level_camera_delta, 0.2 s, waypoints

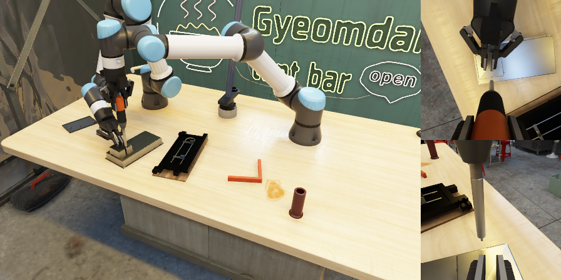R -389 723 1126, 53 50 -68, -79 0 -62, 11. L -344 536 1088, -3 100 1, 71 1 70, 35. Camera 811, 0 54 84, 100 0 0

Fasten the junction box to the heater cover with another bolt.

R500505500500499500500 L500499500500500500490
